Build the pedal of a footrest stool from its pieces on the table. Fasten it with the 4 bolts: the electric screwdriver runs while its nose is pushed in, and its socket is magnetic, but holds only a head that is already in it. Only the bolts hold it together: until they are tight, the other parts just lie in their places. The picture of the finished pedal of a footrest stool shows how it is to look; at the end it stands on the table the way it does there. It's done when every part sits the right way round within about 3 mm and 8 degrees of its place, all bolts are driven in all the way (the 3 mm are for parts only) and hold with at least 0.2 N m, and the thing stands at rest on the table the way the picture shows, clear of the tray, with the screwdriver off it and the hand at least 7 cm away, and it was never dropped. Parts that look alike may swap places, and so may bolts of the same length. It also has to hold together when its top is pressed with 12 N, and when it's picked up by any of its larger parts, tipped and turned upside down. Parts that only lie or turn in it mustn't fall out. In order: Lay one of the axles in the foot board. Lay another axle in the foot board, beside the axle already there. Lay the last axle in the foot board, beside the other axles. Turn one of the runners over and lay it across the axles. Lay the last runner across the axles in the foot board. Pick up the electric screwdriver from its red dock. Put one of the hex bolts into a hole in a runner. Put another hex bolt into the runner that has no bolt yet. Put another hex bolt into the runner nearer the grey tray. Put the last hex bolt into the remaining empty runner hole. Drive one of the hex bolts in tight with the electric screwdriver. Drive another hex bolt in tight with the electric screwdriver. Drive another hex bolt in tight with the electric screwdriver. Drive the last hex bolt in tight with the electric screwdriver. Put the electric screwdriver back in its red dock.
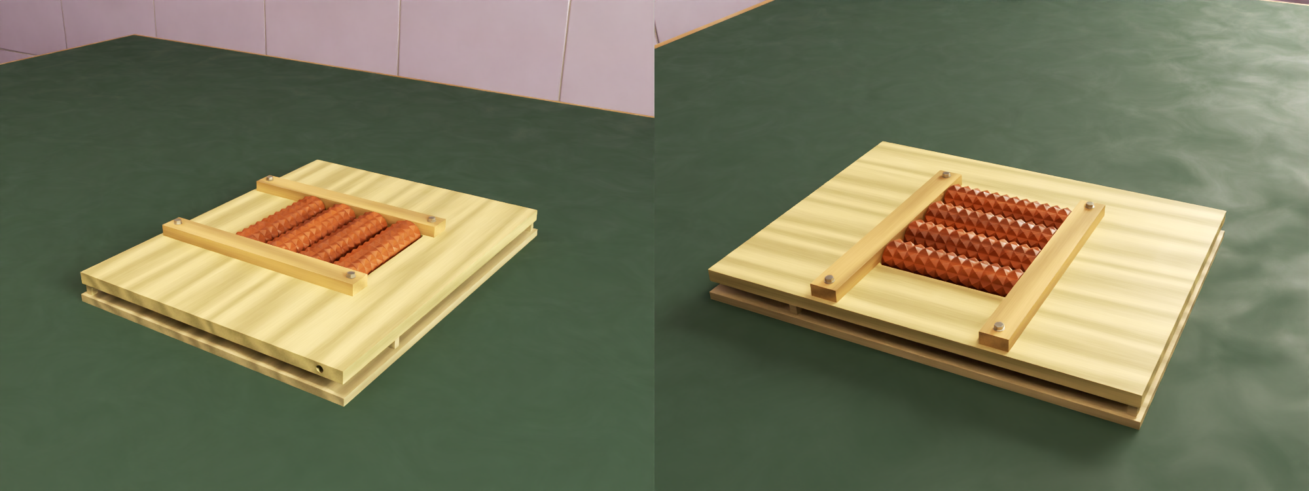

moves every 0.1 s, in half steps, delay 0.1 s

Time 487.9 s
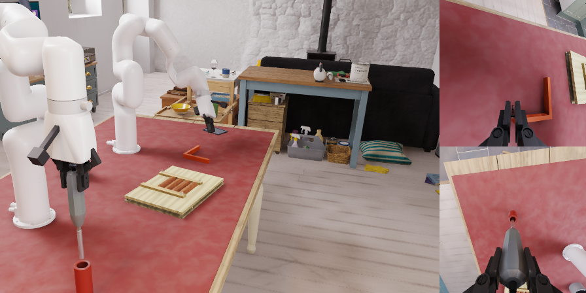C520 R424598451500600500406500535033e359535536 L493653712524582448469455416006e407536706

L473502393499480531500
L469502396501478531500
L471496396503478530500
L467496397503478530500e467502465
L462498392503478530500
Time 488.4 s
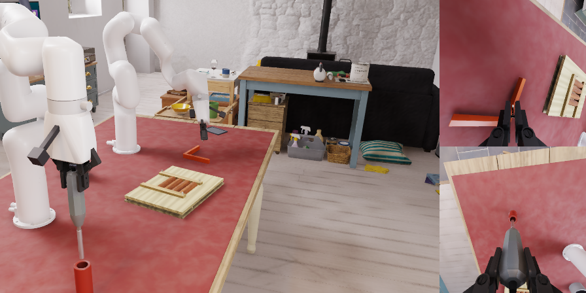C520 R424598451500600500406500535033e359535536 L486652684510587452500452412006e398535697

L458500393503476530500
L459502395505476530500
L457504395505478532500
L459500403507478529500
L454498402507476529500
